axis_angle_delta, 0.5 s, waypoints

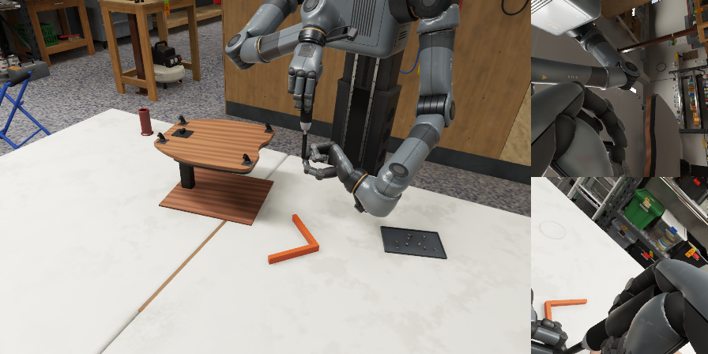R 480 104 1077, 6 1 -100, 94 33 6, 19, tips 17 26 123, 25 63 124, 6 60 124, -14 43 57. L 484 109 926, 49 -87 -9, 68 45 -57, 0, tips 17 -39 107, 24 -51 109, 6 -44 67, -13 -41 59. Base. Camera 1202 561 1406, -66 -53 -54, -63 77 2

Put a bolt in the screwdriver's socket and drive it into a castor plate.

right position: -0.1 0.1 0.1; rotation: 0.37 -0.90 -0.24 0.1; gripper: 0.4; thumb: 0.5 3.5 -1.3; index: -0.2 -2.4 -1.1; middle: 0.0 -1.1 -0.5; ring: 0.0 0.0 0.0
left position: 0.0 0.0 0.1; thumb: 0.1 -0.4 -0.2; index: 0.0 0.3 -0.2; middle: 0.0 0.0 0.0; ring: 0.0 0.0 0.0
base: 0.0 0.0 0.0
